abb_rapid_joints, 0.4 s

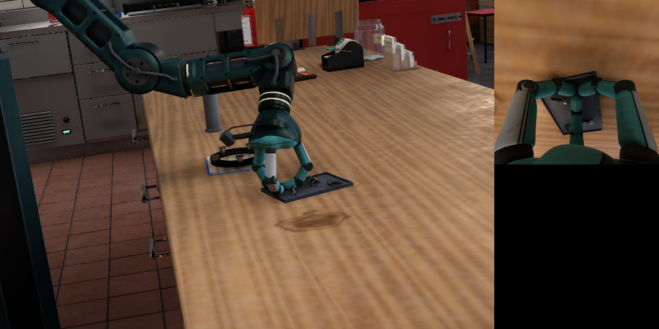R joints -15 32 61 -40 -100 -83, 542 55 760, 0 0 -100, -6 100 0, 6, tips 0 -11 136, 10 6 136, -10 6 136. Torso joints 647. Base. Camera 995 -1219 1194, -36 89 -27, 93 35 -11
MoveAbsJ [-15.3,32.2,61.0,-39.7,-100.4,-83.0], vmax, fine, tool0;
g_MoveTo 6.4;
Set_thumb [0.0,-11.3,135.9];
Set_index [10.0,5.8,135.7];
Set_middle [-10.1,5.8,135.8];
Set_torso [646.7];
Set_base [0.0,0.0,0.0];

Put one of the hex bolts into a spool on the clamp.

MoveAbsJ [-15.3,32.1,61.7,-39.8,-100.6,-83.5], vmax, fine, tool0;
g_MoveTo 0.0;
Set_thumb [0.0,-8.9,134.3];
Set_index [8.1,2.9,134.4];
Set_middle [-8.1,3.8,134.8];
